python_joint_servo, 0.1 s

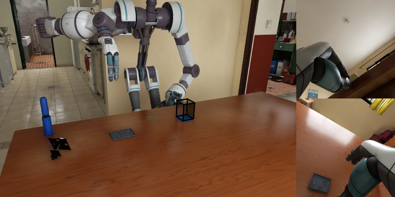R joints 66 80 -46 123 55 -70 53, 625 -422 294, 0 0 -100, 99 -16 0, 119, tips 21 -13 152, 30 130 154, 6 130 155. L joints 13 29 -64 93 57 94 -59, 402 94 1, 99 16 0, 0 0 -100, 0, tips 21 -48 154, 25 -68 156, 8 -54 93. Torso joints 501. Base. Camera 1623 -660 522, -87 36 -33, 38 92 0
right.servo_j([1.155, 1.397, -0.810, 2.143, 0.966, -1.224, 0.931])
right.gripper.move(0.119)
right.move_thumb(0.021, -0.013, 0.152)
right.move_index(0.030, 0.130, 0.154)
right.move_middle(0.006, 0.130, 0.155)
left.servo_j([0.230, 0.513, -1.121, 1.618, 0.994, 1.644, -1.034])
left.gripper.move(0.000)
left.move_thumb(0.021, -0.048, 0.154)
left.move_index(0.025, -0.068, 0.156)
left.move_middle(0.008, -0.054, 0.093)
torso.move(0.501)
base.move(0.000, 0.000, 0.000)

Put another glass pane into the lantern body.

left.servo_j([0.228, 0.515, -1.121, 1.622, 0.993, 1.644, -1.035])
left.move_thumb(0.022, -0.060, 0.149)
left.move_index(0.027, -0.056, 0.151)
left.move_middle(0.008, -0.054, 0.089)
